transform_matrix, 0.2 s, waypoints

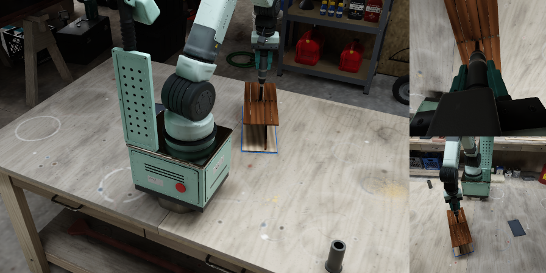R 460 -89 284, 0 0 -100, 37 -93 0, 31. Camera -927 -554 1003, 72 37 -58, 45 -89 -1
matrix: 0.928 0.373 -0.002 0.460 0.373 -0.928 0.001 -0.089 -0.001 -0.001 -1.000 0.284; gripper: 0.031

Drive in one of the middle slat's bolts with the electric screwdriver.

matrix: 0.928 0.373 -0.002 0.460 0.373 -0.928 0.000 -0.088 -0.002 -0.001 -1.000 0.284; gripper: 0.000
